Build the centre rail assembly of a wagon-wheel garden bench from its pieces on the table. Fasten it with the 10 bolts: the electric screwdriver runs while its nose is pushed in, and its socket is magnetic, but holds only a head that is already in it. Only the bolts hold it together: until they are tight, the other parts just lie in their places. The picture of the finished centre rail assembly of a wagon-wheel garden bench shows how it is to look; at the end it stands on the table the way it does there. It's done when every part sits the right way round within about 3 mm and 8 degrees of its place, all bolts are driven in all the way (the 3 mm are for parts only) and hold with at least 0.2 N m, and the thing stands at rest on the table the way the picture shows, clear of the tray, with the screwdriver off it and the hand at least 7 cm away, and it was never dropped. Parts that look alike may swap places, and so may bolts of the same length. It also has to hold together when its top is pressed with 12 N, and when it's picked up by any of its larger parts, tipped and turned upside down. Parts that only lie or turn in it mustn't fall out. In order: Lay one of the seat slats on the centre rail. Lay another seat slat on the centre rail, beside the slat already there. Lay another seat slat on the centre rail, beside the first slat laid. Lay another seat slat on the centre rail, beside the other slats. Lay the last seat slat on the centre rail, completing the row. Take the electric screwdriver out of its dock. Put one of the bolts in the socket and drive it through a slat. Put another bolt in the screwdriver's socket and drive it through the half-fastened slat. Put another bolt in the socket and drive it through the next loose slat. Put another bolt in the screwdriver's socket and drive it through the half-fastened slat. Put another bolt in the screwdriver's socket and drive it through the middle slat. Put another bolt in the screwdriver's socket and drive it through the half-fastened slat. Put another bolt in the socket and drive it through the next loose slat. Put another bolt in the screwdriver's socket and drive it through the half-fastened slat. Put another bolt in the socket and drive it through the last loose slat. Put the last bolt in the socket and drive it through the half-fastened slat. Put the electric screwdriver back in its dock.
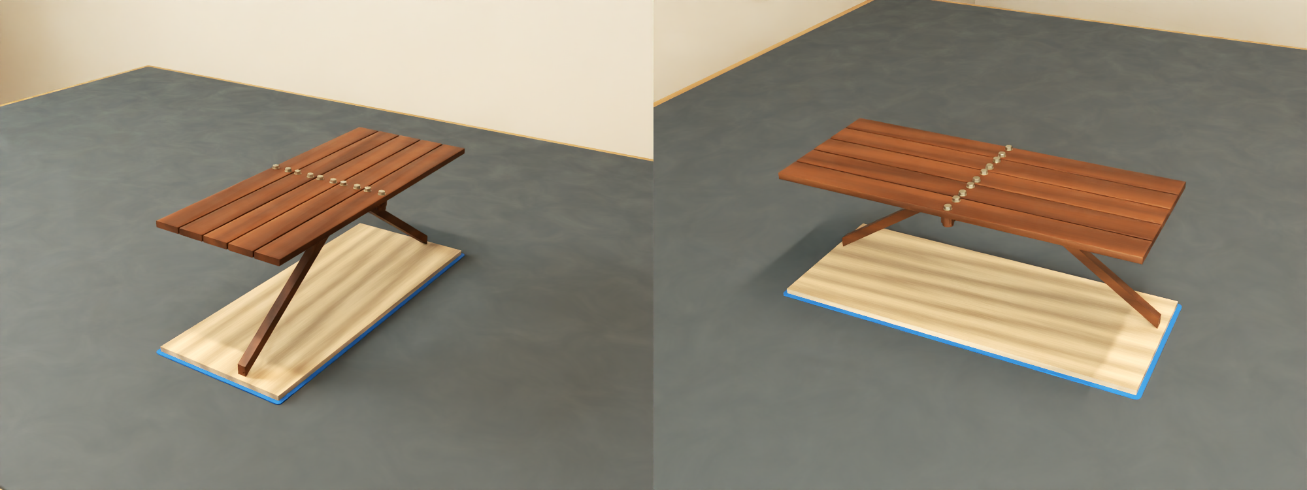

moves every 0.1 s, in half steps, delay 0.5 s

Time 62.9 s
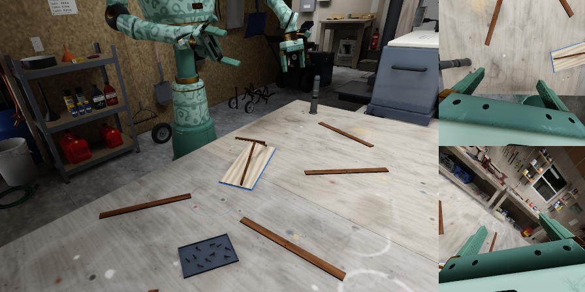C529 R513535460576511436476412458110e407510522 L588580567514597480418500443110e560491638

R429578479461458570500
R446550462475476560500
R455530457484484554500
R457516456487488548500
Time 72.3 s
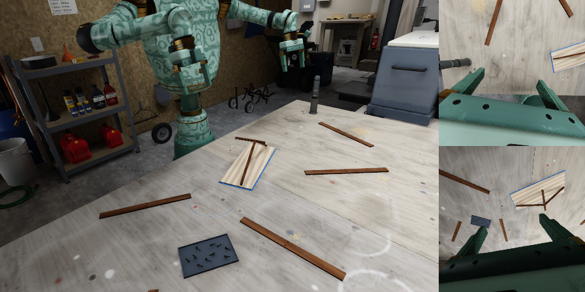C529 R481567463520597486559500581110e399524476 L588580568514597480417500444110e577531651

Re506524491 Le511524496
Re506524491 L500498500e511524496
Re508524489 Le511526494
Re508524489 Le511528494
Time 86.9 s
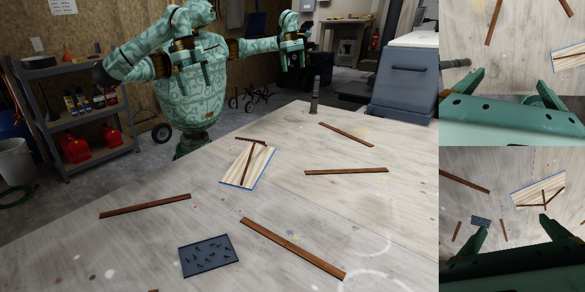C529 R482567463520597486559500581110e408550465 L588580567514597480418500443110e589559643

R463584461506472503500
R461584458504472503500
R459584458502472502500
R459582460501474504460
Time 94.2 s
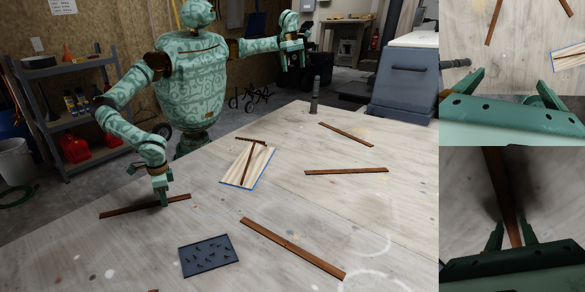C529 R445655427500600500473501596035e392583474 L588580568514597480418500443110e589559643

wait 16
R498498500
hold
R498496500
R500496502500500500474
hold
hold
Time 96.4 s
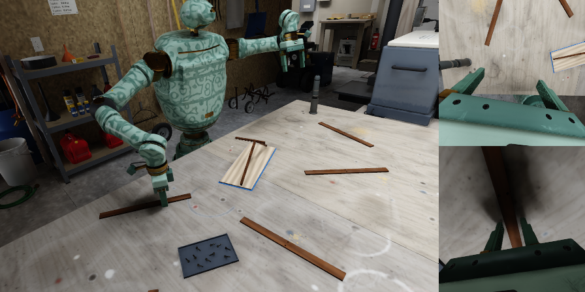C529 R445655427500600500473500596035e392583474 L588580567514597480418500443110e589559643

hold
R500498500500500500490
R500498500500500500490
R500500500500500500490
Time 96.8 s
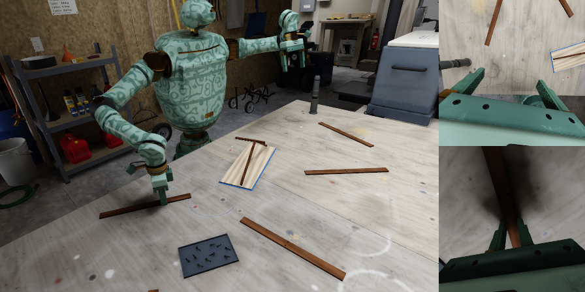C529 R445654427500600500473500596023e392583474 L588580567514597480418500443110e589559643

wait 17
R498492502
R500478502
R504462503
R509452506502498498500
R516446511
R531442522505494497500
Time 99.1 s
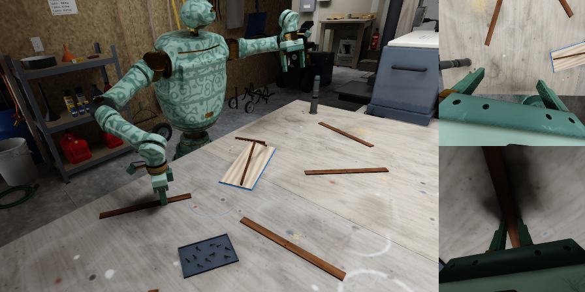C529 R445654427500600500473500596023e392583474 L588580567514597480418500443110e589559643

R543436532507492495500
R552428540507490493500
R555424545508488491500
R556428547510486492500
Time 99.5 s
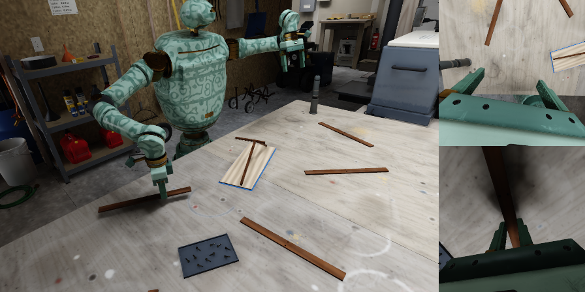C529 R446646428501600500472500596023e391580473 L588580567514597480418500443110e589559643

R558430549509484494500
R562432550507484495500
R566432553507484495500
R567432557507482495500
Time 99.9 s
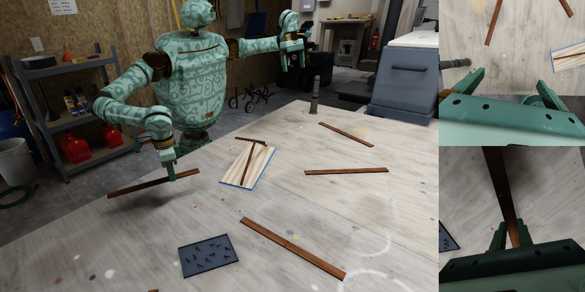C529 R456632435504600504466498594023e392577472 L588580567514597480418500443110e589559643

R568436559505480495500
R572442560503480494500
R576452563503480496500
R578462565502478498500
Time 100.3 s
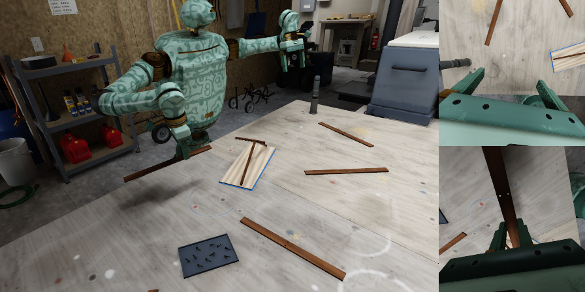C529 R468617445508599510456495590023e397575469 L588580567514597480418500443110e589559643

R580472563500476498500
R582480562498476498500
R584492562496476499500
R584502564492476501500
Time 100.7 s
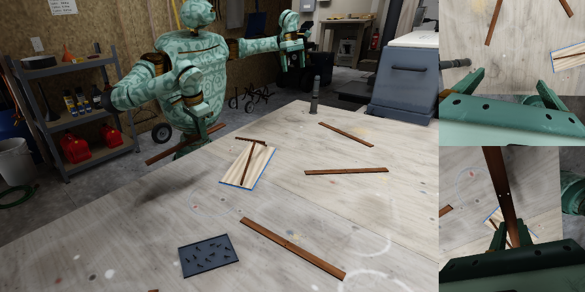C529 R483604458510599514443494582023e409572465 L588580567514597480418500443110e589559643

R581512566490476500500e597512516
R576520565490476500500
R572528562489476502500
R573532558487478504500
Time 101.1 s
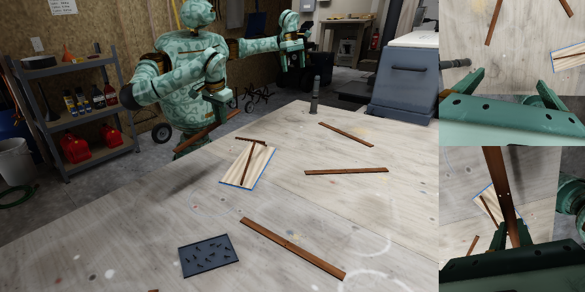C529 R501599471508599515430495571023e426569463 L588580567514597480418500443110e589559643

R568536551487480502500
R554538540489484502500
R536540527492490501500e542534528
R520538514494494499500
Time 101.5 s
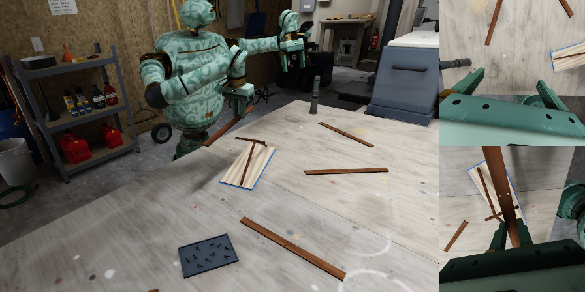C529 R518602485504599509418498557023e446571465 L588580567514597480418500443110e589558643

R509530506
hold
R500504502500500500500
hold
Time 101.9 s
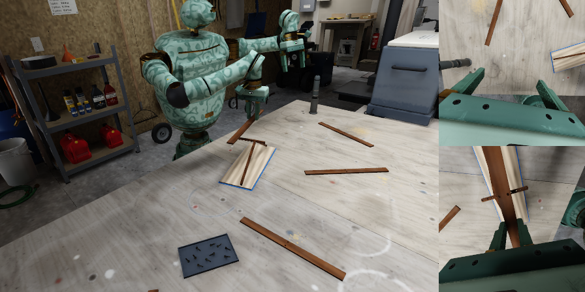C529 R531610495500600502411499546023e463573473 L588580567514597480418500443110e589558643

hold
R498498500
hold
hold
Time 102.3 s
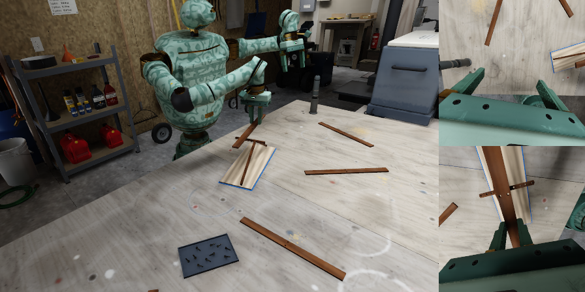C529 R533615496501600500410501544023e466579475 L588580567514597480418500443110e589559643

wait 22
R498506498
R497514495
R497522495
R496526497
R496526497
R498520498
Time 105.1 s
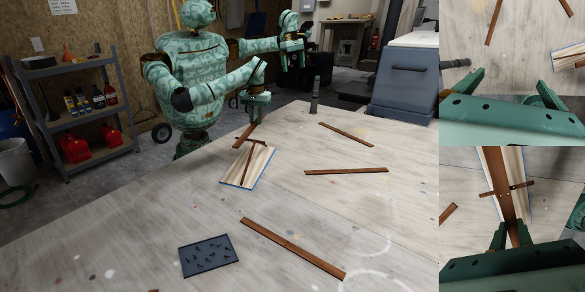C529 R533615496500600500410500544023e466579475 L588580567514597480418500443110e589559643

R498516498
R498516500
R500512502
R500504502
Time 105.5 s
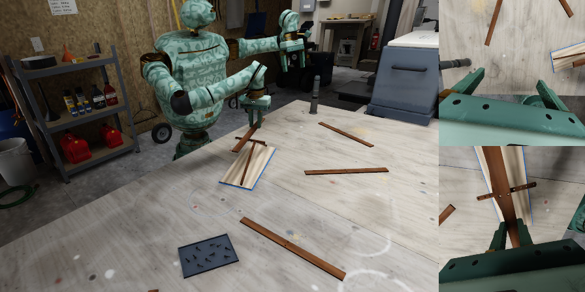C529 R533619495500600500410500544023e465582476 L588580567514597480418500443110e589559643

hold
hold
hold
hold
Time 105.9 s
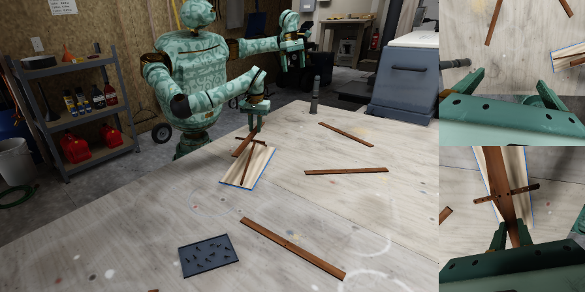C529 R532624494500600500410500544023e464585476 L588580567514597480418500443110e589559643

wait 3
R500500500
R498502500
R498504500
hold
R500498500
hold
hold
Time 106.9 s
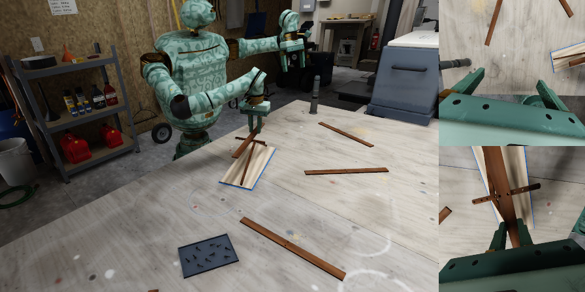C529 R532624494500600500410500544023e464586477 L588580567514597480418500443110e589559643

hold
hold
hold
hold
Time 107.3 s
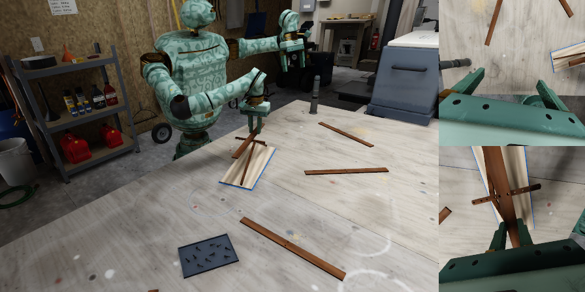C529 R532625494500600500410500544023e464586477 L588580567514597480418500443110e589559643

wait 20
R498500502500498500500
R498502502
R498502502
hold
hold
hold
hold
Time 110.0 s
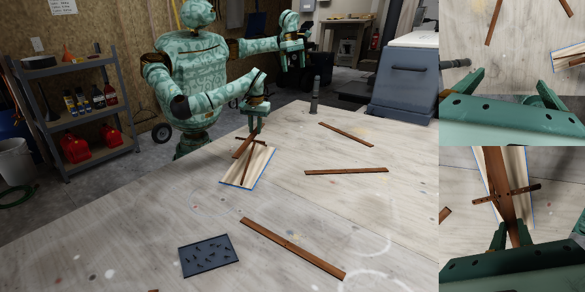C529 R532625494500600500410500544023e464586477 L588580567514597480418500443110e589559643

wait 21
R498502502
R497504504
hold
hold
hold
hold
hold
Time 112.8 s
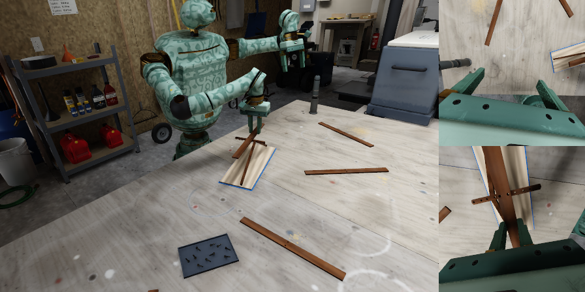C529 R532625494500600499410501543023e464586477 L588580567514597480418500443110e589559643

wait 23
R498502502502502500500
hold
R500500500
hold
hold
hold
hold
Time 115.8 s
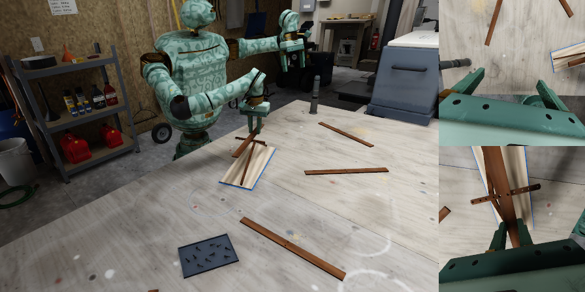C529 R532625495500600499410501544023e464586477 L588580567514597480418500443110e589559643

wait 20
R498500500500500500515
R498500500500500500510
hold
R500500502
hold
hold
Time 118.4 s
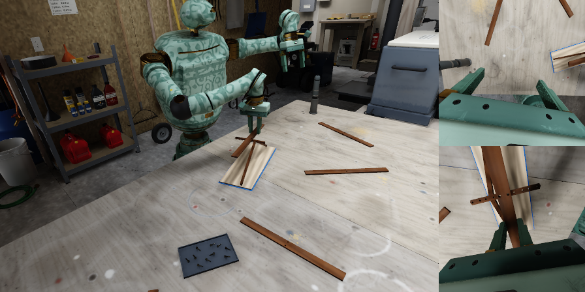C529 R532625495500600500410500544023e464586477 L588580567514597480418500443110e589559643

R500498500500500500505
hold
hold
hold
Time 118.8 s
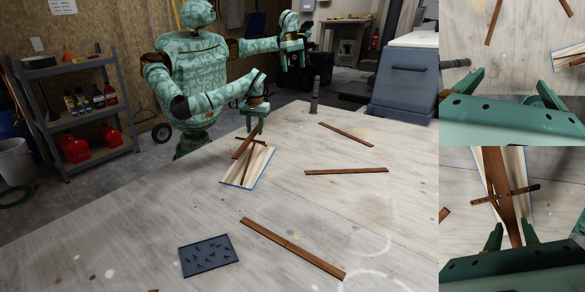C529 R532626494500600500410500544038e464586477 L588580567514597480418500443110e589559643

hold
hold
hold
hold
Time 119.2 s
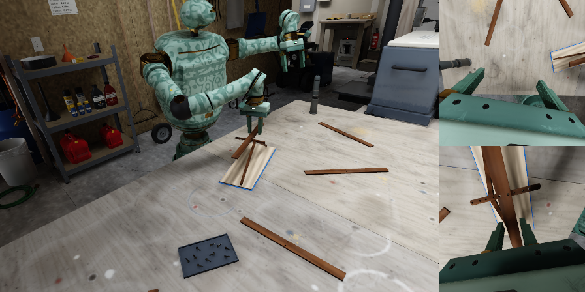C529 R532625495500600500410500544033e464586477 L588580567514597480418500443110e589559643

hold
hold
hold
hold
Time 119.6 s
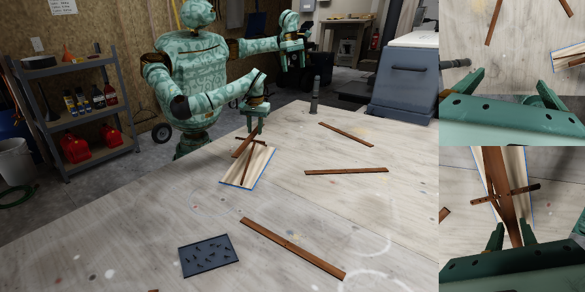C529 R532625495500600500410500544033e464586477 L588580567514597480418500443110e589559643

hold
hold
hold
hold
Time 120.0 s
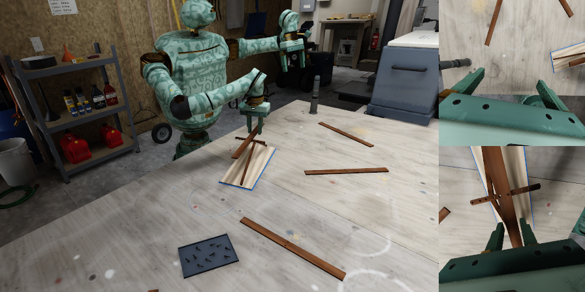C529 R532625495500600500410500544033e464586477 L588580567514597480418500443110e589559643

hold
hold
hold
hold
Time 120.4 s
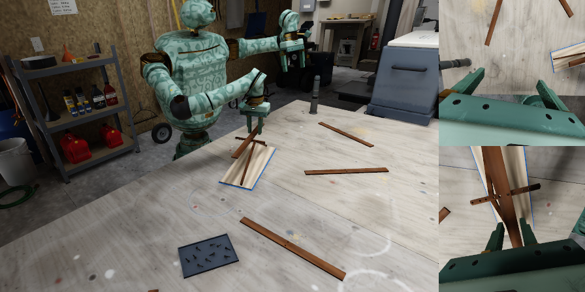C529 R532625495500600500410500544033e464586477 L588580567514597480418500443110e589559643

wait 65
R498494502500500500504 L502502500500506500500
R500486502 L505506497502516498500
R500476500 L511516494505532495500
R500466500 L518524491505548493500
R496462499500504500500 L524530492508560491500
R491458496498508498500 L524532490508566491500
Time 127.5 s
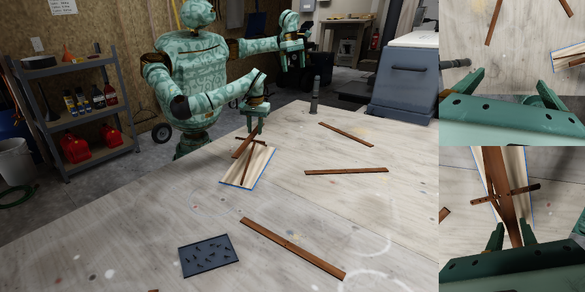C529 R532625495500600500410500544033e464586477 L588580567514597480418500443110e589559643

R481462490498516498503 L526534489508568489500
R474466487498524498500 L526536489508570489500e500548480
R465470481497532495500 L526538489508570489500
R458472476497538495500 L528538489508568489500
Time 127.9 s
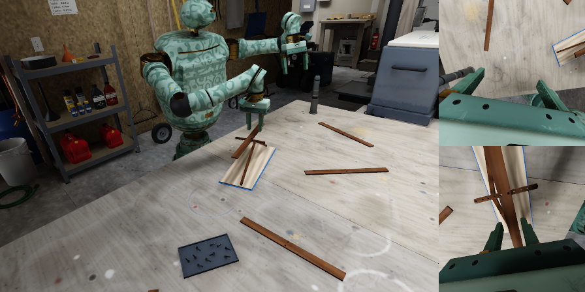C529 R532621495500600500410500544037e464583476 L591583566512597480407504463110e590562642

R454474473497544495500 L528534489506568489500
R454474471497546493500e447478478 L526532489506568491500e496530479
R452474471497548493500 L526534489508570491500e497522481
R449474470499548494500 L527536487508570489500
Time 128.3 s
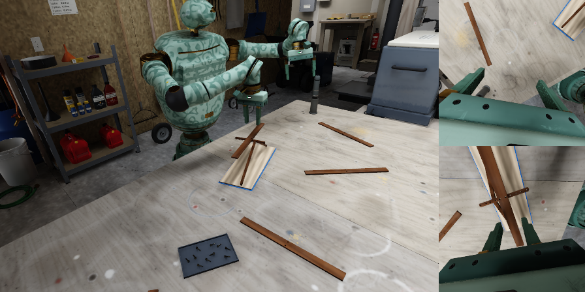C529 R529613493502600498416502554040e461576472 L596591564508598480402511513110e590570638

R449472470499546492500 L525536486508570489467e495526475
R453470469499546492500 L523534488506568491500e496518479
R453472469501548492504 L523532488506568491460
R452474471501548492500 L524534490508570491467e496516477
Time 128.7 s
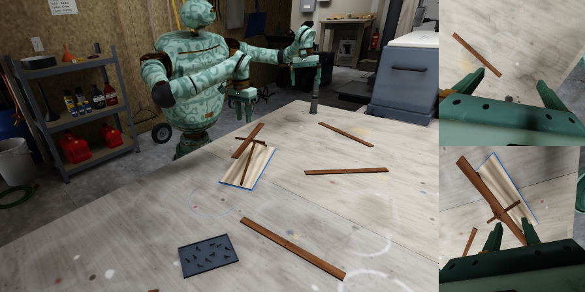C529 R520607487506600494437508577040e450570466 L602599561504598482422515560110e589579634

R451474471502546490500 L524532490507570493476
R448474472502546490500 L524532490507570493500e496512477
R448476474504546491500 L524532490507570493500
R448474472504546491500 L526530489507570495500e493512470
